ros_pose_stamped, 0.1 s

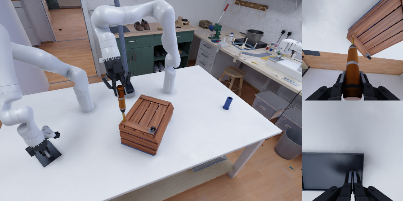R 408 -547 28, 0 0 -100, 85 53 0, 2. L 432 -129 376, 49 6 -87, -14 99 -1, 31. Camera 1016 -216 807, -71 29 -64, 36 93 3
right_pose: {position: {x: 0.4084, y: -0.5465, z: 0.0281}, orientation: {x: -0.487, y: -0.874, z: -0.001, w: 0.000}}
right_gripper: {position: 0.0017}
left_pose: {position: {x: 0.4322, y: -0.1291, z: 0.3756}, orientation: {x: -0.068, y: 0.965, z: 0.014, w: 0.253}}
left_gripper: {position: 0.0306}

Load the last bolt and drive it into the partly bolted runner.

right_pose: {position: {x: 0.4088, y: -0.5466, z: 0.0272}, orientation: {x: -0.487, y: -0.874, z: -0.001, w: 0.000}}
right_gripper: {position: 0.0000}
left_pose: {position: {x: 0.4313, y: -0.1289, z: 0.3702}, orientation: {x: -0.066, y: 0.966, z: 0.018, w: 0.248}}
left_gripper: {position: 0.0011}
